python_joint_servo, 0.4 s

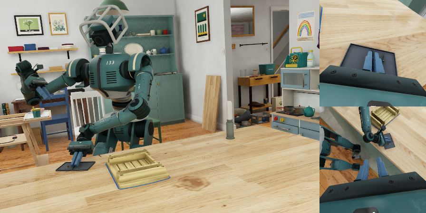R joints 45 52 -21 120 105 -96 135, 375 -173 303, 0 64 -77, 97 17 15, 24. L joints 55 18 -100 91 -5 -88 -71, 520 79 18, 84 23 -50, 27 -96 0, 6. Torso joints 388. Base. Camera 1469 937 447, -90 -40 -16, -39 92 -8
right.servo_j([0.789, 0.913, -0.358, 2.096, 1.839, -1.673, 2.358])
right.gripper.move(0.024)
left.servo_j([0.953, 0.319, -1.754, 1.596, -0.090, -1.529, -1.230])
left.gripper.move(0.006)
torso.move(0.388)
base.move(0.000, 0.000, 0.000)

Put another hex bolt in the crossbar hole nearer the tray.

right.servo_j([0.790, 0.912, -0.359, 2.097, 1.839, -1.673, 2.359])
left.servo_j([1.007, 0.463, -1.671, 1.808, 0.039, -1.544, -1.288])
left.gripper.move(0.000)
